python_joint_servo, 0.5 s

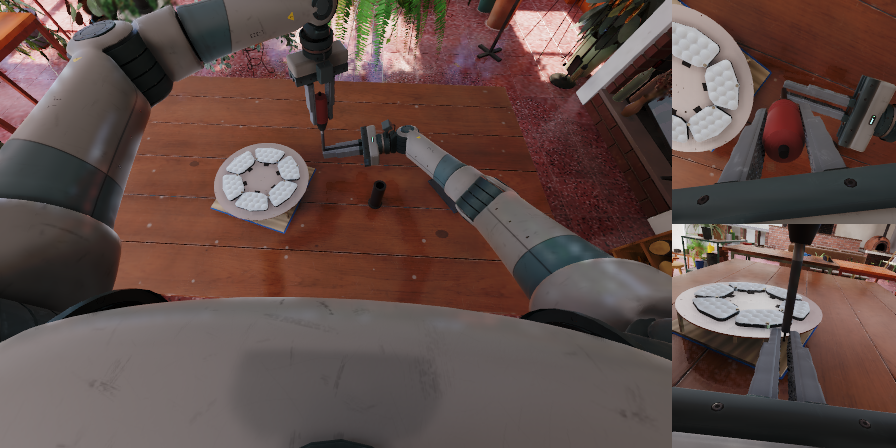R joints 48 14 -60 46 -45 66 -103, 674 59 96, -9 98 -17, 100 9 0, 9. L joints 83 20 -82 83 -98 95 -88, 672 69 241, 0 0 -100, 49 -87 0, 36. Torso joints 768. Base. Camera 119 3 711, 43 2 -90, 5 -100 0
right.servo_j([0.846, 0.246, -1.042, 0.808, -0.782, 1.159, -1.803])
right.gripper.move(0.009)
left.servo_j([1.452, 0.342, -1.433, 1.452, -1.704, 1.655, -1.531])
left.gripper.move(0.036)
torso.move(0.768)
base.move(0.000, 0.000, 0.000)

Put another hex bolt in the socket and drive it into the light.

right.servo_j([0.850, 0.296, -1.060, 0.869, -0.789, 1.146, -1.724])
left.servo_j([1.466, 0.358, -1.424, 1.479, -1.687, 1.673, -1.520])
left.gripper.move(0.000)
